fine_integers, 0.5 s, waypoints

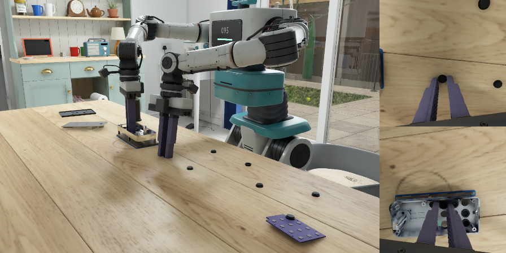R 513 -1 798, 1 0 -100, -10 -99 0, 17. L 479 218 774, 16 7 -99, -42 91 0, 18. Base. Camera 849 1120 1112, -43 -86 -26, -90 45 0
51350,-67,79771,-31354,1617,-120,1654,47918,21836,77388,-6429,29016,560,1775,0,0,0

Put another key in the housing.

51350,-67,79771,-31451,1714,-149,3154,47856,21832,77313,-6347,28997,360,1075,-2,0,-1
